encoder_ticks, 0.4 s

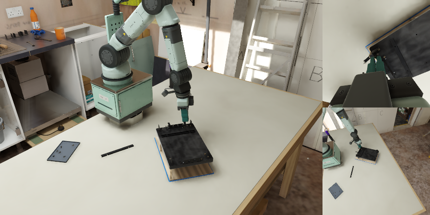R joints -11 39 -2 128 25 10 -46, 379 49 113, 7 7 -100, 53 -85 -2, 6. Camera 1074 -874 838, -59 64 -50, 75 66 -3
1919,2488,2028,3501,2330,2163,1527,6

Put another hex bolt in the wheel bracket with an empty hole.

1928,2520,2044,3493,2333,2138,1525,0
